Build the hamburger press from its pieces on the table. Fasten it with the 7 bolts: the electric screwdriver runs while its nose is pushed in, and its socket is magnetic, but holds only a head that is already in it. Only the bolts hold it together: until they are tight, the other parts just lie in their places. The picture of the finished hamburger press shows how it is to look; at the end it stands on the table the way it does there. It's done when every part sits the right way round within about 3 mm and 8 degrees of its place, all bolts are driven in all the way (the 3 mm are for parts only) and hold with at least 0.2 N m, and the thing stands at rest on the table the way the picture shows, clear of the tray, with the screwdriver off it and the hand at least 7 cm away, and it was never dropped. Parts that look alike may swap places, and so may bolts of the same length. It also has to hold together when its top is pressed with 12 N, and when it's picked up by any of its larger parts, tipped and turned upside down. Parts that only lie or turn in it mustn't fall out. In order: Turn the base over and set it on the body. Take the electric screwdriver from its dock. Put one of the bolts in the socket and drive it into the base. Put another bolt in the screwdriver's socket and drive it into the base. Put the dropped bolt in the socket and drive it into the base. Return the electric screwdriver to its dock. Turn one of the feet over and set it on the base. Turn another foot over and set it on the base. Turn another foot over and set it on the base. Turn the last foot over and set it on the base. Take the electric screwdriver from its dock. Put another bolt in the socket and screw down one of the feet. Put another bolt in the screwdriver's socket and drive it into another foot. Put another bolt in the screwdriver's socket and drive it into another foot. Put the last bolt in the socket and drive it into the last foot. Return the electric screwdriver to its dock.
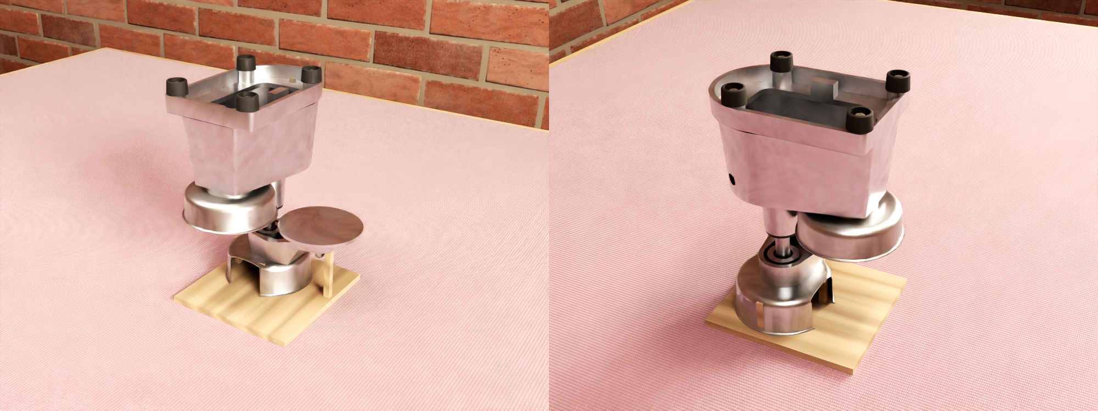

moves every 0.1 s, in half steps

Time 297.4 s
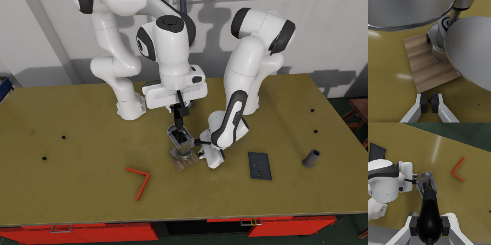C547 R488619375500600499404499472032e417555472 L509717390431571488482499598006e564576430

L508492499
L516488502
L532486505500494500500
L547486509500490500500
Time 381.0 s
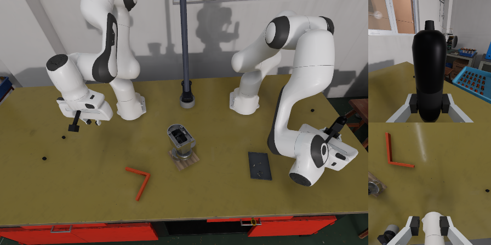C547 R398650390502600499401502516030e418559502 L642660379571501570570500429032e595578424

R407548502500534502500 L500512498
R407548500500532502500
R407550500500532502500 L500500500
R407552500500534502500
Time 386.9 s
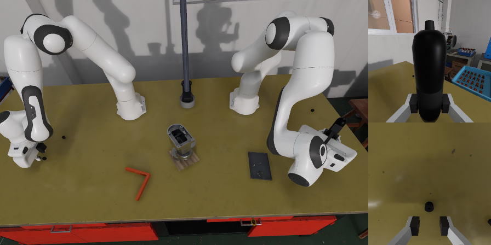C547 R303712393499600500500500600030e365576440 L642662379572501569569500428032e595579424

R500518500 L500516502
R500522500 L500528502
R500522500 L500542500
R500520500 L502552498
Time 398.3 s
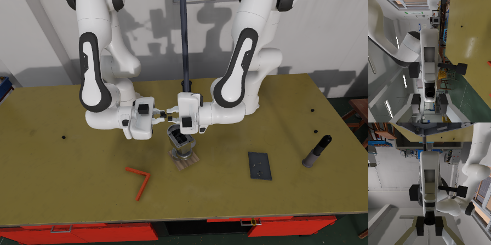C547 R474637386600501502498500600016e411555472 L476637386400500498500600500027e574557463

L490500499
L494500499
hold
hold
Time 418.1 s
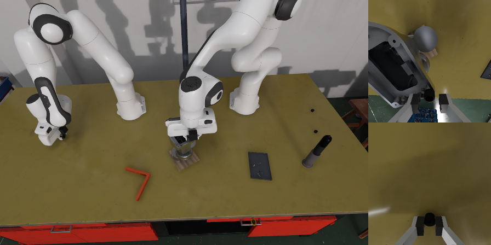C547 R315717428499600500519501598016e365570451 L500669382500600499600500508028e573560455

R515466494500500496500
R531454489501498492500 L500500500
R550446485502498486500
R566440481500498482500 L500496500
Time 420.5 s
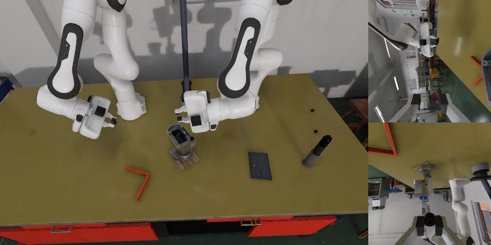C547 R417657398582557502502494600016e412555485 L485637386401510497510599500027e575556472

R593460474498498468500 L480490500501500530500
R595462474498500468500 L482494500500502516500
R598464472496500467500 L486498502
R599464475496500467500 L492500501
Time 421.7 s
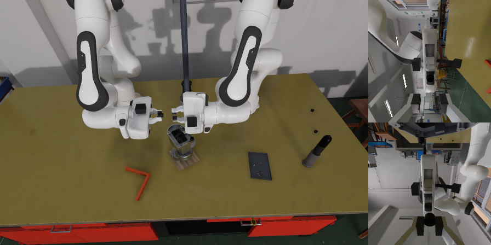C547 R471637387600503502498500600016e410555473 L481636386400500498500600500027e575556466

R521496496
R508500499
hold
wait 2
R500500498
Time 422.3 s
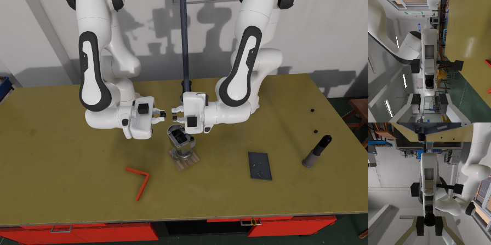C547 R474636386600502502498500600016e410555473 L481636386400500498500600500027e575557466

R500500498500500498500
hold
hold
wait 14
L498500500
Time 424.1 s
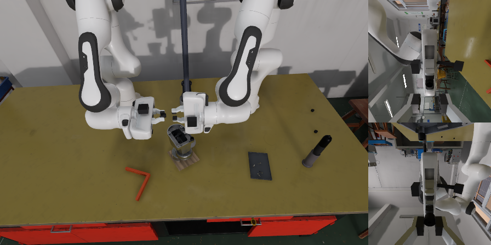C547 R474636386600501502498500600016e410555472 L481636386400500498500600500027e575557466

L494500499
L488500501
L479500504
L475500503
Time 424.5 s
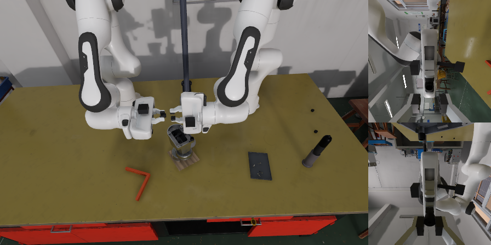C547 R474636386600501502498500600016e410555472 L479636386400500498500600500027e574557465

L475500503
L482500500
L486500500
L492500497
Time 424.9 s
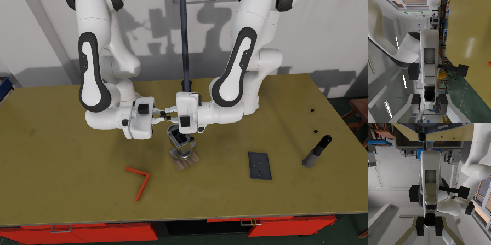C547 R474636386600501502498500600016e410555472 L475636387400500498500600500027e574557463

hold
hold
L500500500500500500473
hold
hold
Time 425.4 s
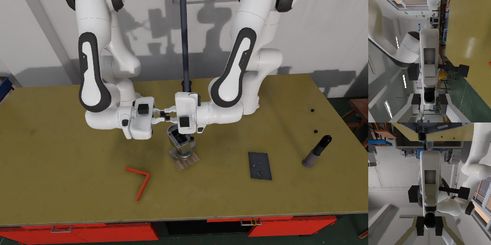C547 R474636386600501502498500600016e410555472 L474636386400500498500600500020e573557463

hold
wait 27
R500500502500500500515
R500500502500500500511
hold
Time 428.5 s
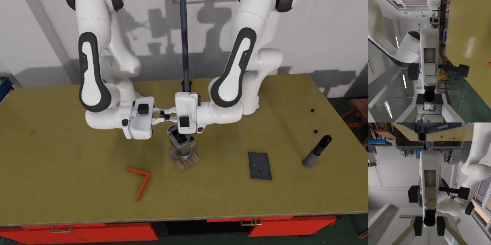C547 R474636386600501502498500600028e410555472 L474636387400500498500600500015e573557463

hold
hold
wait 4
R498500500
R492500499 L502500500
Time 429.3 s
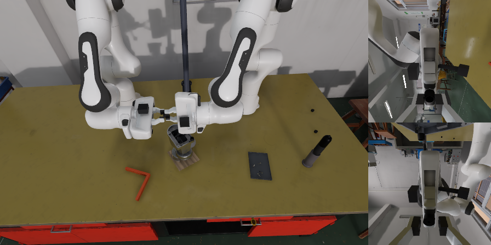C547 R474636386600501502498500600027e410555472 L474636386400500498500600500015e573557463

R480500498498500500500 L504500500
R468500499496500502500 L508500501
R458500499486500500500 L514502502503498492500
R454500499474500499500 L518504502506498483500
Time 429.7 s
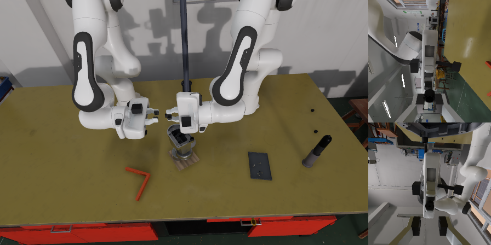C547 R467636386600501502498508600027e409555473 L477637387400504497504600502015e574557465

R456500499462500498500 L516508504509498469500
R460498498452500499500 L513514505513498457500
R464498496448500500500 L511518509516498449500
R466500496446500500500 L511520509516496445500
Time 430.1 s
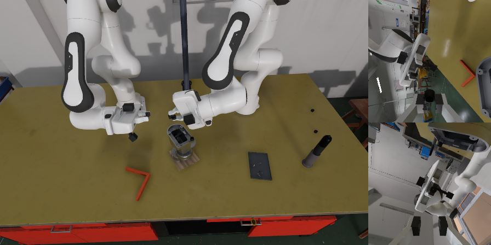C547 R458636385600501501498542591027e408555473 L480640388406534498534593513015e574556473

R470502499446498498500 L511520509516492443500
R470502499446498498500 L511520507514490443500
R470500499446500498500 L511522509512490443500
R470500501446500498500 L511526513512490445500e488502517
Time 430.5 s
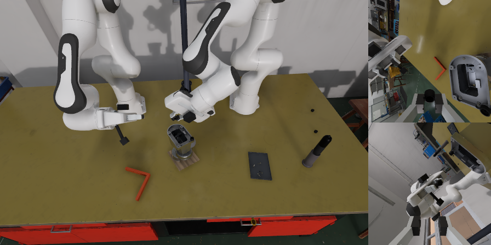C547 R452636385600500501499574567027e407555471 L482644390427569498566571525015e573555478

R470500503448500500500 L510530515510488447500
R470500501448500500500 L512534515510486447500
R470500499446500498500 L514536522508486447500
R470500499446500498500 L513540526508486447500
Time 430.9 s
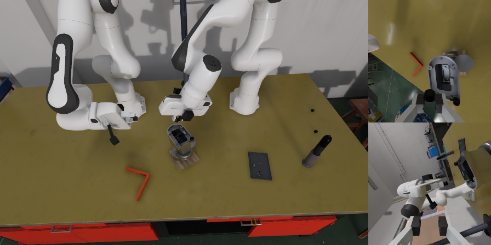C547 R445636386600500501500594533027e405555471 L485651394459591498584539537015e570556480

R474500499450500499500 L513546530506484446500
R476498497456500499500 L517552530506484448500
R482500498466498500500 L515552528503486454500
R486498498478498500500 L512548523502490466500
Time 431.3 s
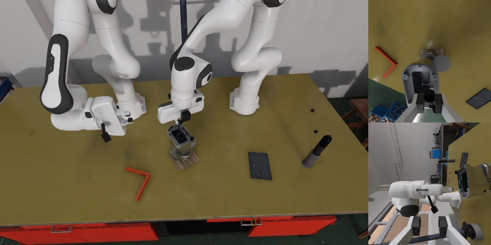C547 R441636385600500502500600503027e404555470 L488662400493600499588507548015e569556473

R492500501488500499500 L506538517500494478500
L505530509
L502518502
L500512502500500500500
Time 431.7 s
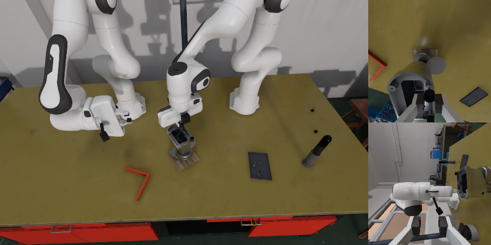C547 R440636385600500501500600500027e404555470 L489667401500600499587501549015e570557466

hold
hold
hold
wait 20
L500502500
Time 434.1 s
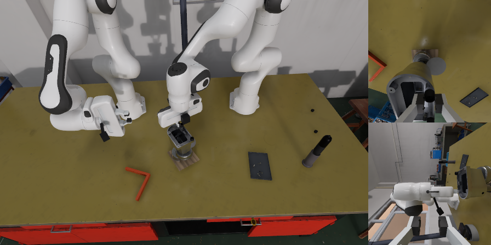C547 R440636385600500501500600500027e404555470 L489668401500600499587501549015e570557465

L500504500
L500506500
L498506500
hold
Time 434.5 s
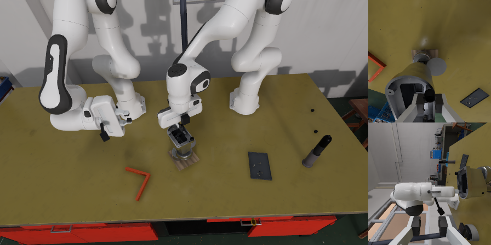C547 R440636385600500501500600500027e404555470 L488669401500600499587501549015e570558464

L500502500
L500502500
hold
hold
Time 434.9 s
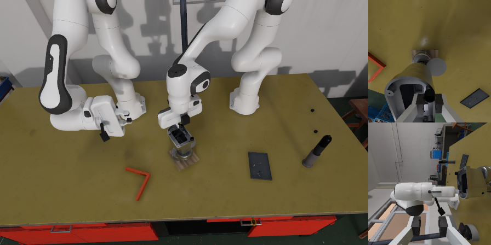C547 R440636385600500501500600500027e404555470 L488669401500600499587501549015e570558463

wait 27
L500500500500500500514
L500500500500500500513
L502498500
hold
hold
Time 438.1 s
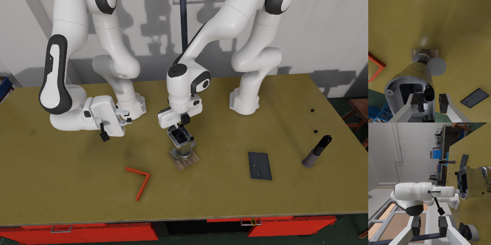C547 R440636385600500501500600500027e404555470 L489669401500600499587501549028e570558464

hold
hold
L500496500
L500488500
L502478500
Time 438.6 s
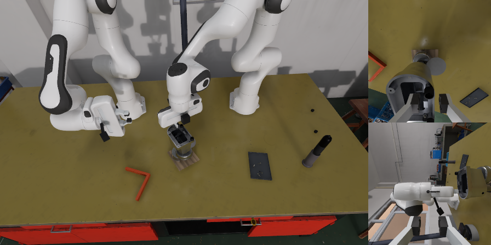C547 R440636385600500501500600500027e404555470 L489668401500600499587501549028e570557465

L508472501
L524472499500498500500
L547476497500494500505
L573482496500492500500e488500591
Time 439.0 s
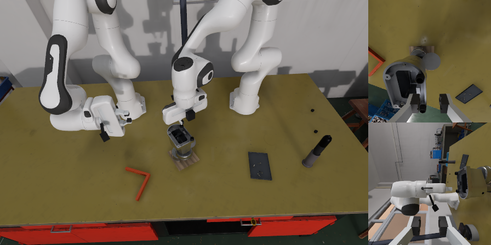C547 R440636385600500501500600500027e404555470 L496662401499600499586501552033e568556477

L593488498500492500500
L605490497500492498497
L607492498500490498500
L605494497500490498500
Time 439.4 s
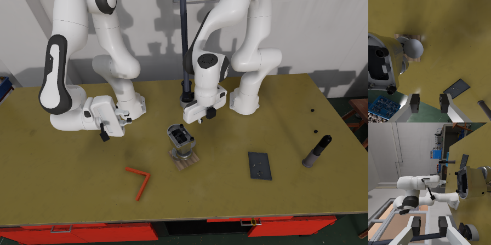C547 R440636385600500501500600500027e404555470 L517660401499600499582501557030e568558495

L607498498500490498500
L607498498500490498500
L609496498500488498500
L607498500502488498500
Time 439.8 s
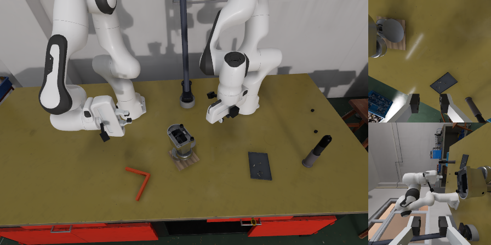C547 R440636385600500501500600500027e404555470 L539659400499600499578502563030e570560505

L607500500502488498500
L606500502500488498500
L608498504500488498500
L610498506500488498500e486512521
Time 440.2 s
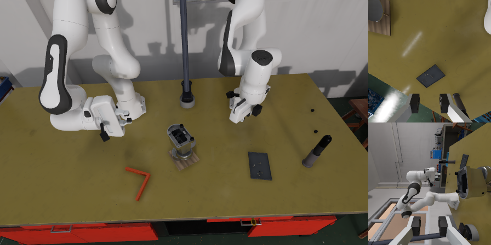C547 R440636385600500501500600500027e404555470 L558659401499600499573502568030e570562511

L610502508500486496500
L608504510500486496500
L607506512500486498500
L609506514500486498500
